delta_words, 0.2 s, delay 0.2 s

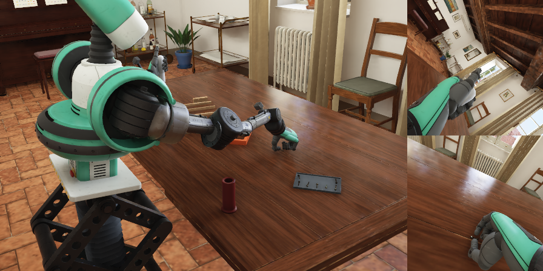R 271 706 1382, -13 97 21, 91 3 40, 2, tips 17 34 106, 18 59 108, 6 43 74, -10 40 66, -22 39 60. L -171 432 1845, 91 -25 33, 37 10 -92, 0, tips 69 -94 79, 21 -36 79, 5 -30 68, -11 -28 65, -27 -34 70. Base. Camera 706, -2 41 91, 100 4 0

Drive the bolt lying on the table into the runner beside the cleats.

R right 1 down 9 tipaway 0 open 1t500500500i500500500m500500500r500500500l500500500 L down 6 tipaway 0t496499502i501500494m500498494r499498496l500499497 B500500500
